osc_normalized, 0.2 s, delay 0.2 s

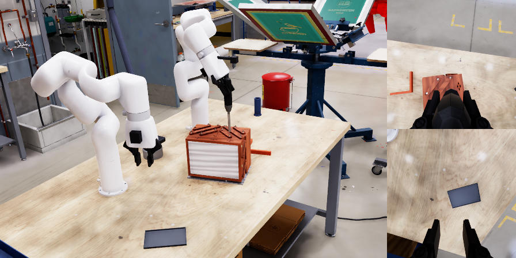R 400 -451 290, 0 0 -100, 92 40 0, 34. L 447 7 413, 51 8 -86, 16 -99 -1, 34. Camera 1299 -1315 907, -57 73 -39, 80 59 -7

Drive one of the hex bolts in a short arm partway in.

[0.000, 0.000, 0.000, 0.000, 0.000, 0.000, 0.23, -0.004, -0.002, -0.026, 0.000, 0.000, 0.000, 1.00]
